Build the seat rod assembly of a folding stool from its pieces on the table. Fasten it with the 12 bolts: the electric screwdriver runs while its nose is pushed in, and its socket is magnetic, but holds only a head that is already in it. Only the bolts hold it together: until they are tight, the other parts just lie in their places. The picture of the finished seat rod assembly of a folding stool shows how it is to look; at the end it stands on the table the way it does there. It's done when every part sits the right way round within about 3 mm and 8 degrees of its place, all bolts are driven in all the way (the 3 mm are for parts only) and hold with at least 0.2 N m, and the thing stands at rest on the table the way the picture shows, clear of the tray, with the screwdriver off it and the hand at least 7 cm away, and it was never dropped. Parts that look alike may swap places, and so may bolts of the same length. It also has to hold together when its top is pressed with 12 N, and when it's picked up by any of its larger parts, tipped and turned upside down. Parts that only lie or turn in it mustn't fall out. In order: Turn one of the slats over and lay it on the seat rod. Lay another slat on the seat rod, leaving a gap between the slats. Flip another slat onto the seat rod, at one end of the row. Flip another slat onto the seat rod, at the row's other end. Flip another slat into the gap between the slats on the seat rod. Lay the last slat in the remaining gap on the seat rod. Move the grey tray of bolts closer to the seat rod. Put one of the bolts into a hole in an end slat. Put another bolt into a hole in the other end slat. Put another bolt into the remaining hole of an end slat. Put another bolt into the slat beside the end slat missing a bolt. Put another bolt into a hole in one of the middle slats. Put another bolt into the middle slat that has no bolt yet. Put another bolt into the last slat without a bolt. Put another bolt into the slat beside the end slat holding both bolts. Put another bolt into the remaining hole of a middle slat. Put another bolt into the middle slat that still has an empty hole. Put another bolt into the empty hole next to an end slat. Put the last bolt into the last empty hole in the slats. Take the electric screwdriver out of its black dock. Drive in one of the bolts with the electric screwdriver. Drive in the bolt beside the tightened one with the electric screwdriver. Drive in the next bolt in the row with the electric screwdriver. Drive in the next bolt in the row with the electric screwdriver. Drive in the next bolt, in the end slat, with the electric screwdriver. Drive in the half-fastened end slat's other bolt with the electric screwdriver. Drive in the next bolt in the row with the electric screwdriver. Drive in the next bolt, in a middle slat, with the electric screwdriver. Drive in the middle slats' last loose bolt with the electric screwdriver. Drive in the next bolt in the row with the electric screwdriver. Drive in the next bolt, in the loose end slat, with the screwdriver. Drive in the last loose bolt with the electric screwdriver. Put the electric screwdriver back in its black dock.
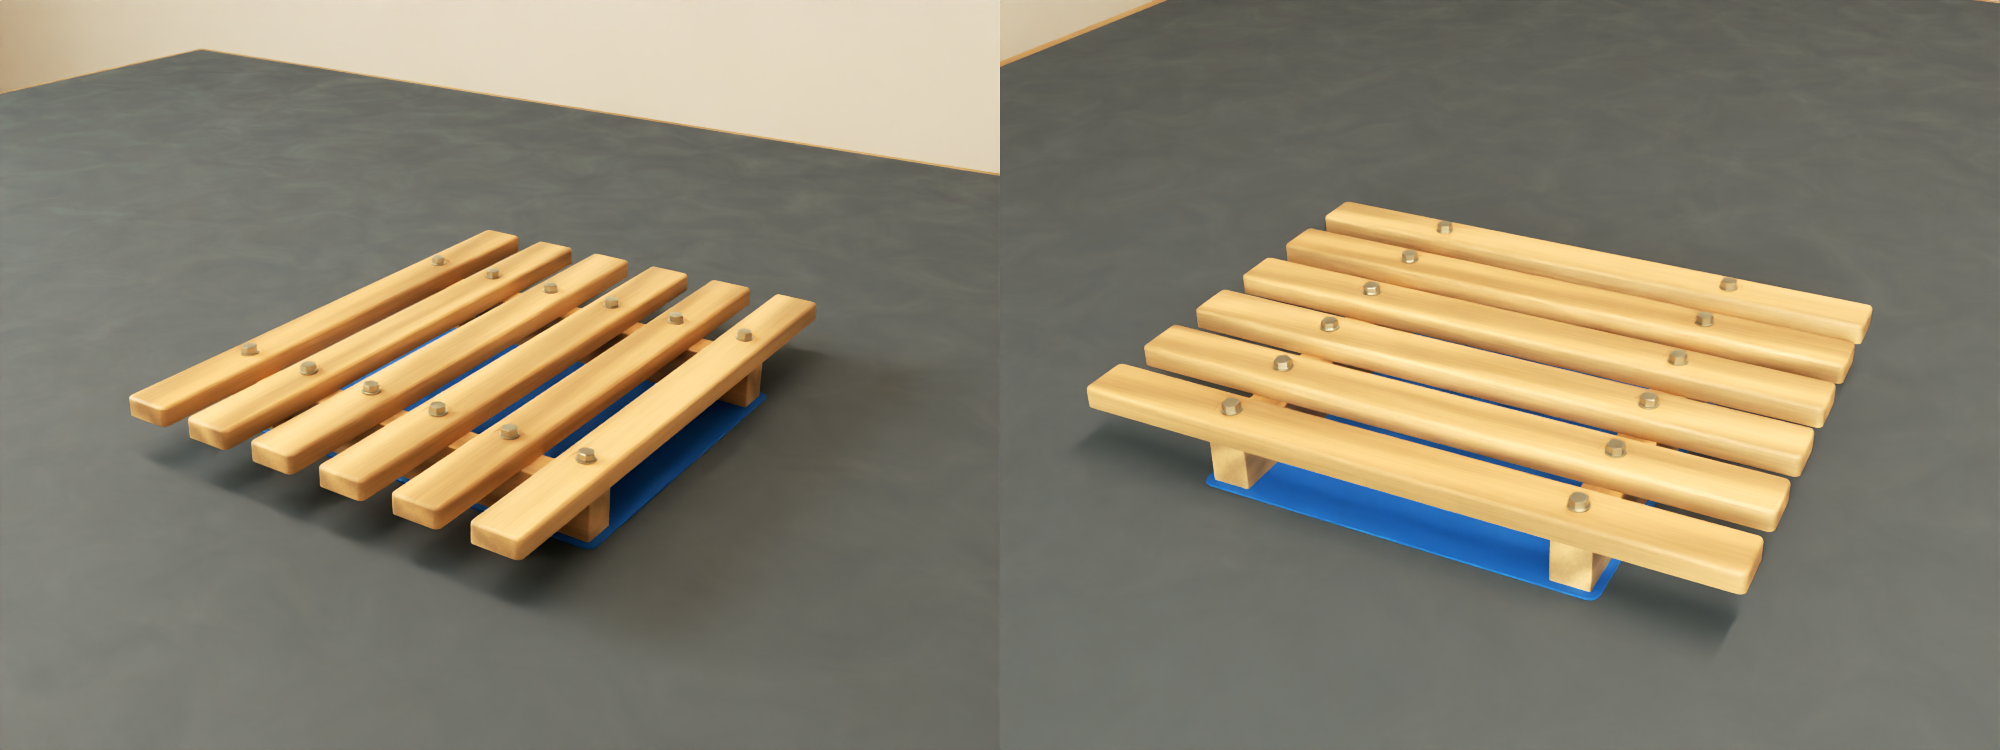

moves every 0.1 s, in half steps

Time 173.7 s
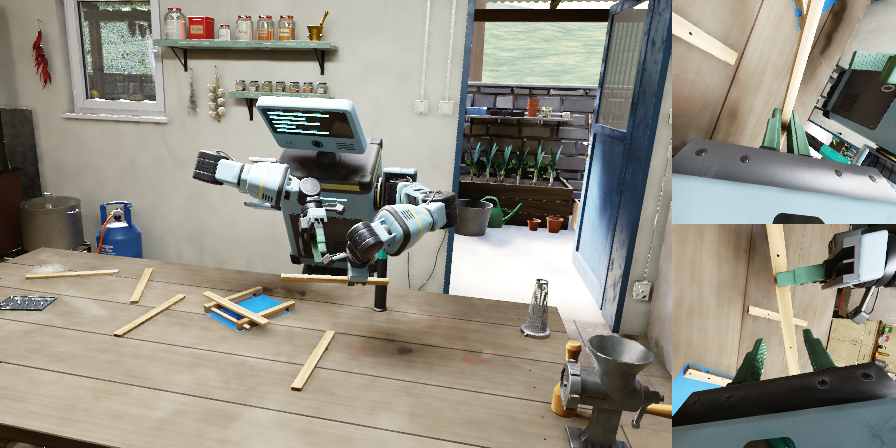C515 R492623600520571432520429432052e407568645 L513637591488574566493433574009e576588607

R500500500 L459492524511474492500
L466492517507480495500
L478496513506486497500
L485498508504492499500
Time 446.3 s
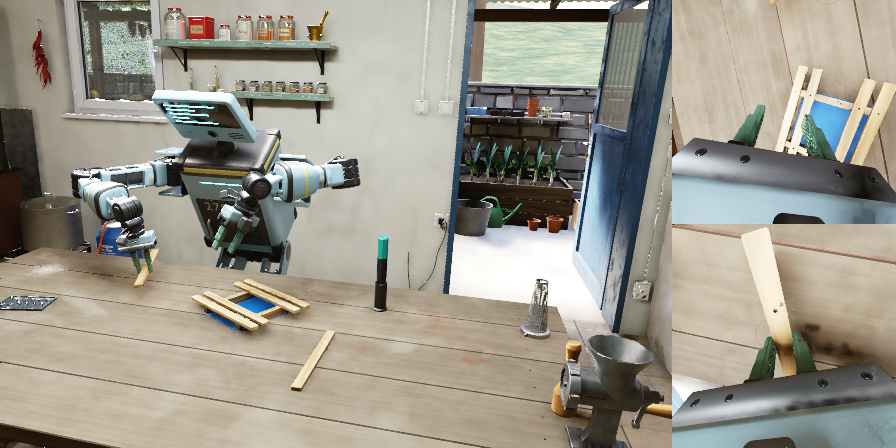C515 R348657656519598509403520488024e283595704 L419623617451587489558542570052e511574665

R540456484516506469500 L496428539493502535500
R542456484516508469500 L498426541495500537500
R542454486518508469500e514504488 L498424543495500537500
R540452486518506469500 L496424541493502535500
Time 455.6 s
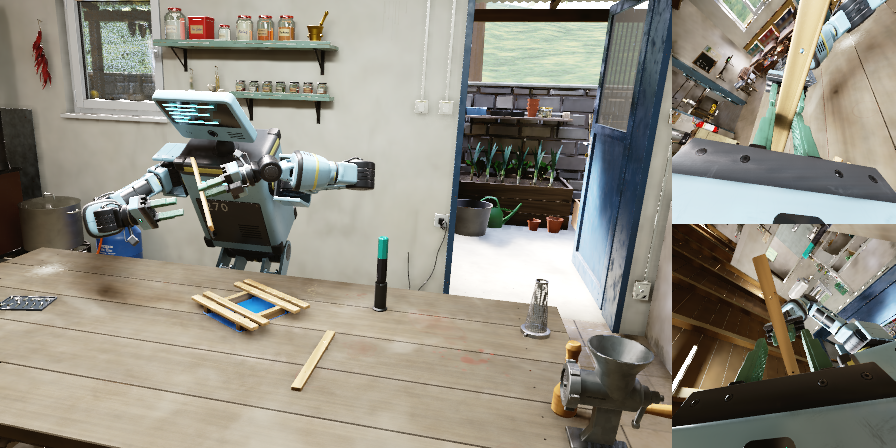C515 R384595631598483502512575565048e299619697 L400585635407533481515578561024e522576674

R451492523510522525500 L508484499503500493500
R451494523510522527500 L516502496502500488500
R451494523512520527500 L521520493503500481500
R451494523512520527500 L531542491504500475500
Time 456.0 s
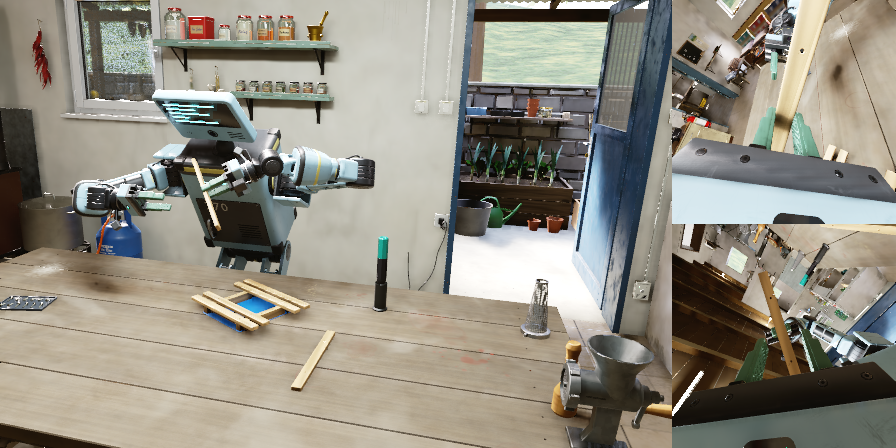C515 R373594636599503485509571570048e281608708 L404587634412543482524574563024e522575675

R449496524510522527500 L537560490506500471500e503492504
R447496524510522527500 L539572490507500467500
R447498526512520527500 L539580490509500464500
R447502526512522528500 L541584490509498462500
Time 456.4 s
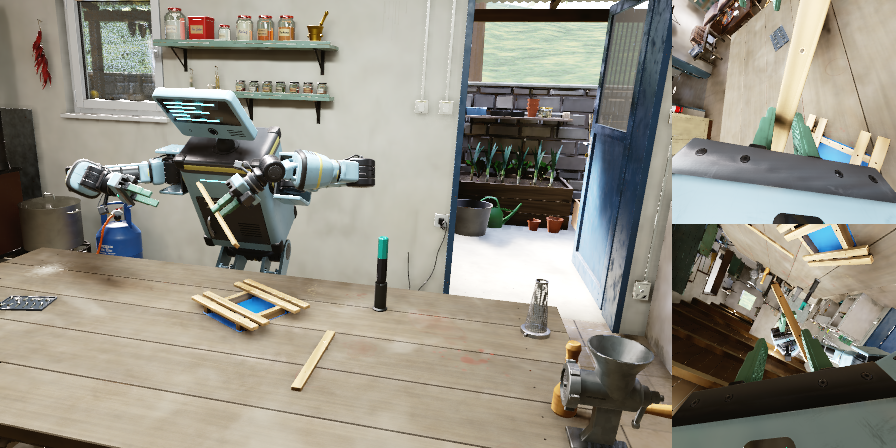C515 R362593642592524469507566575048e270594721 L413604632426565485541562567024e523574675

R447498524512522528500 L543580490507498463500
R445498526512520527500 L543582490507500465500e487494492
R443500525512520527500e482454553 L541582488507500465500
R443500525512522527500 L541578488507500465500
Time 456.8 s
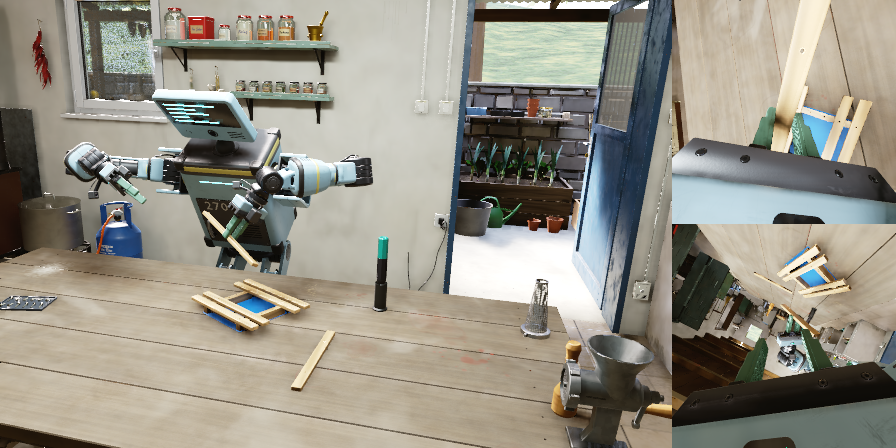C515 R349593647579545458507561579048e265582733 L422621629446584489556545570024e520573673

R445498526510522527500 L541578490507500465500
R445504526512522528500 L544584494509498462500
R443498527512522528500 L542576494507498463500
R442500529512522527500 L541574492507500465500
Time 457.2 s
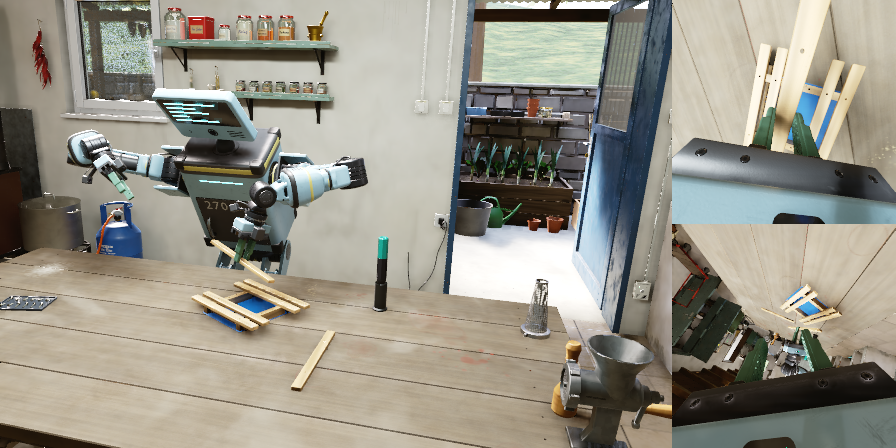C515 R337593654559564451509555583048e263575743 L432639628472596494565524572024e515574668

R444502529512520527500 L541572490507500467500
R444502529512520527500e497496523 L537568488507500469500
R444504529512522527500 L533564489506500473500e464506477
R442506529512522527500e496506513 L525558494503500479500
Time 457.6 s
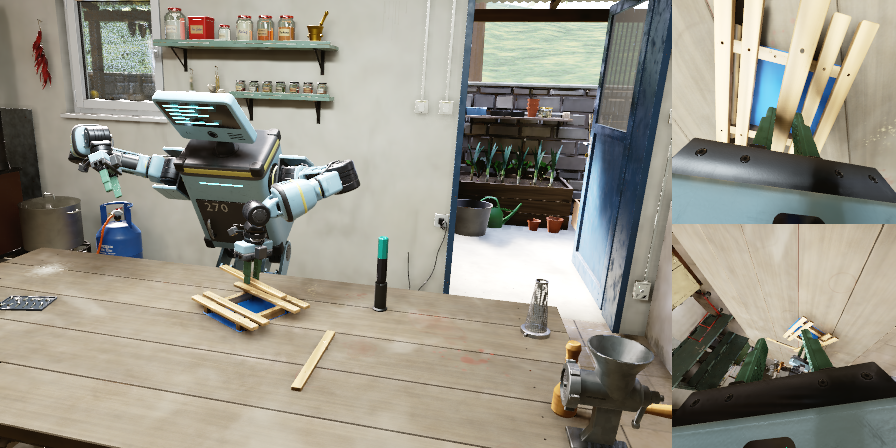C515 R324594660537578449513550586048e262574749 L440655625494600499568505573024e508576663

R440504529512522527500 L518546495502500484500
R440508531512522528500 L512540496
R440512531512522528500e497506509 L506532501501500496500
R444506533512520527500 L502516500
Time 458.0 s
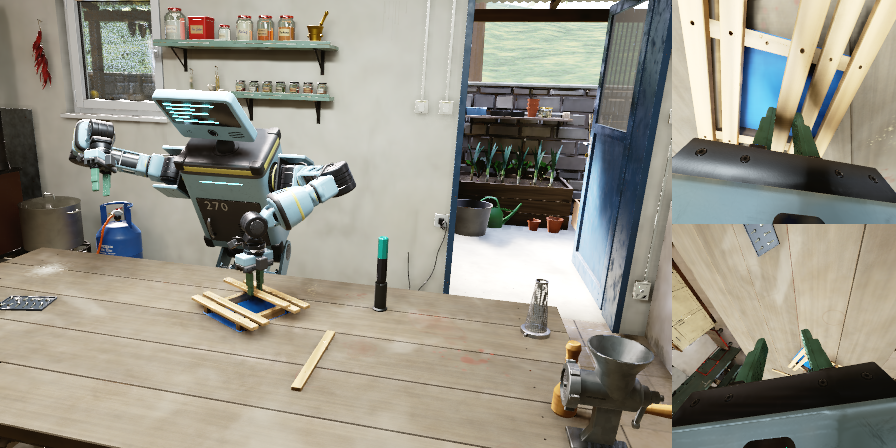C515 R311595667511587452518545587048e262574751 L442662625500600500568500573024e504577660

R448504530512518525500 L500510502
R457502525509516521500e500504500
R467504521507514517500
R476502514506510513500
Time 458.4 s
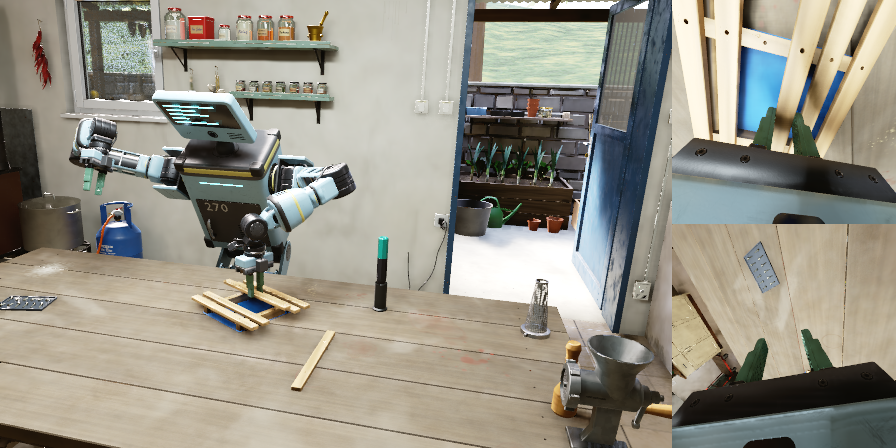C515 R302596672492590457522543588048e261575752 L442663625500600500568500573024e504579660

R483500509503506508500
R490502503503504504500
hold
hold
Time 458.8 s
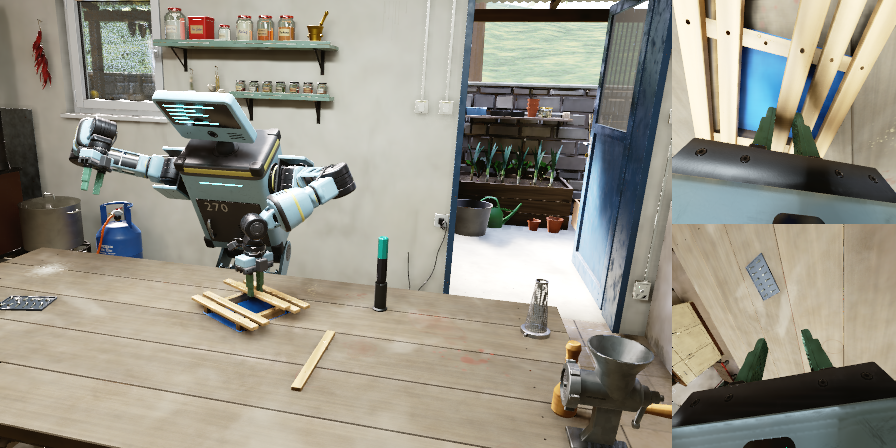C515 R300596673489591459523542588048e261575752 L442663625500600500568500573024e504579660

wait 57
L500502500
L500506500
L500512500
L500518500
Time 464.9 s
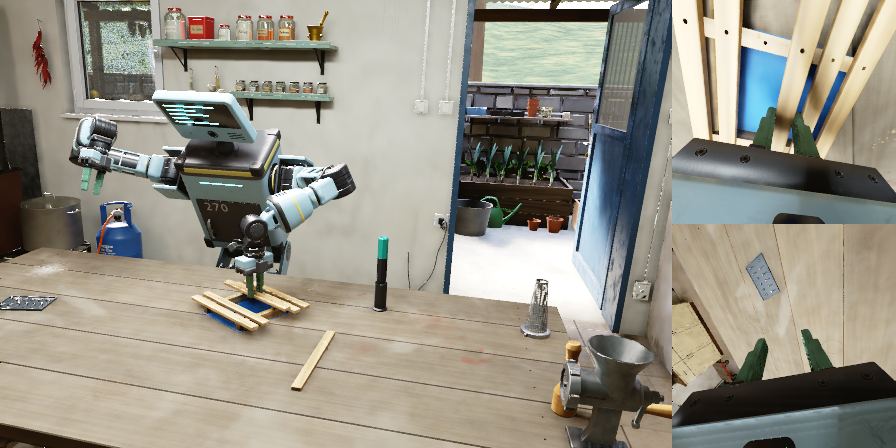C515 R300596673489591459523542588048e262575752 L442665625500600500568500573024e504579660

L500522500502500500500
L500518500
L500512500
L500510500
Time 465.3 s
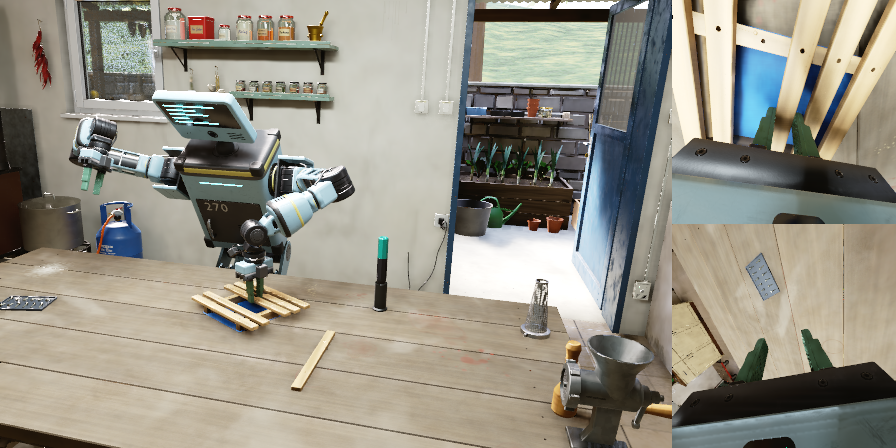C515 R300596673489591459523542588048e262575752 L442668625500600501568499573024e503581659

L500510500
L500510500
L500512500500500500500
hold
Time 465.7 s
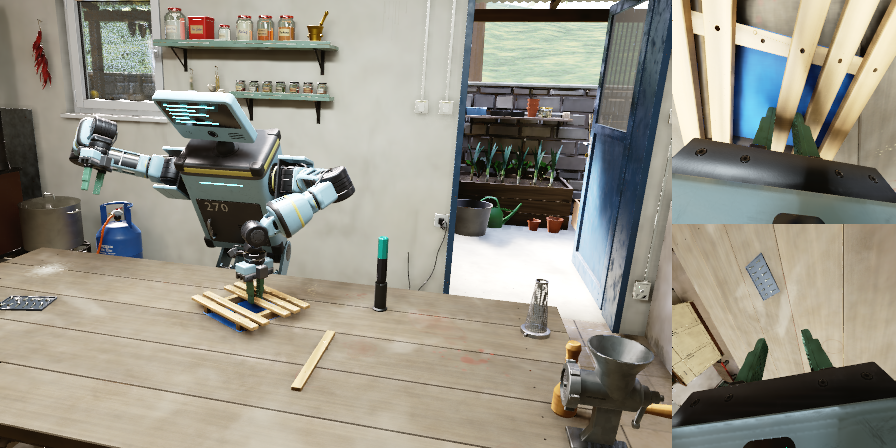C515 R300596673489591459523542588048e262575752 L442669625500600500568500573024e503582659

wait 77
L500510500
L500506500
L500504500500500500515
L500502500500500500505
hold
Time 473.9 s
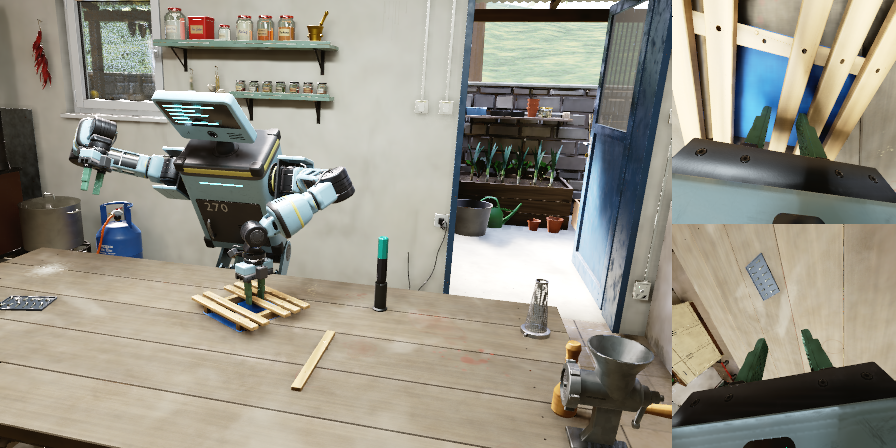C515 R300596673489591459523542588048e261575752 L442669625500600500568500573029e503582659

L500494502
L500488502
L500480500
L500472500
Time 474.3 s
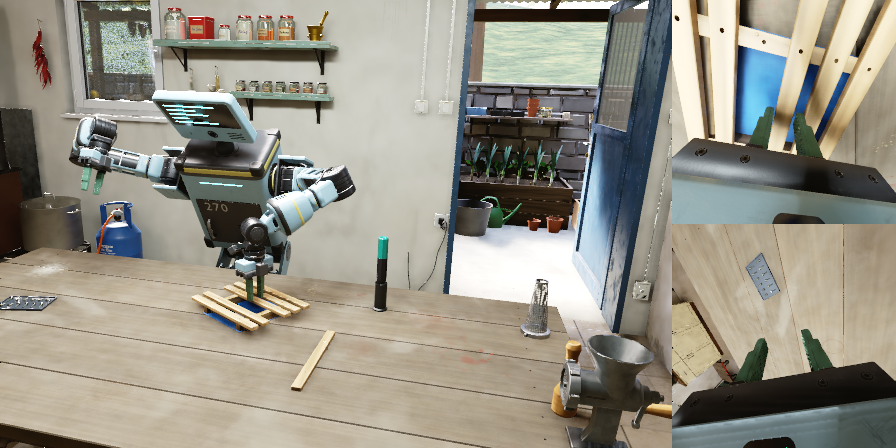C515 R300596673489591459523542588048e262575752 L442666625500600500568500573029e504581660

L500466500
L500462500500500500515
L500460500e503478506
L500462502
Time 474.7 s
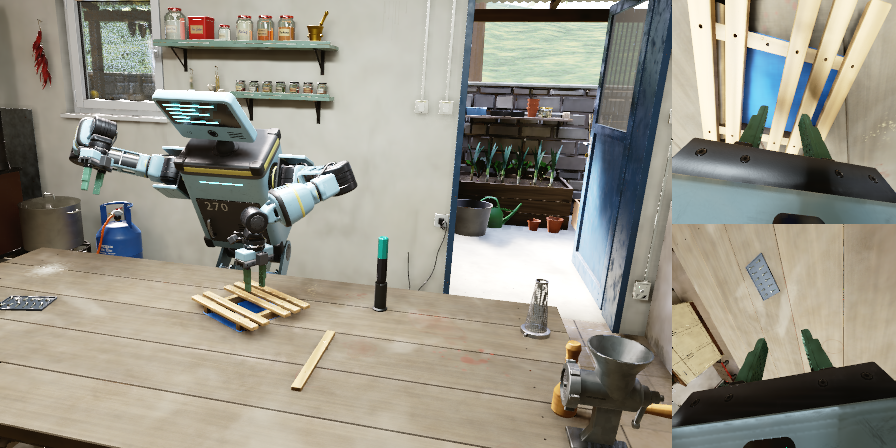C515 R300596673489591459523542588048e262574752 L442657625500600500568500573044e505577661

L498470500
L500482500
L500488498
hold
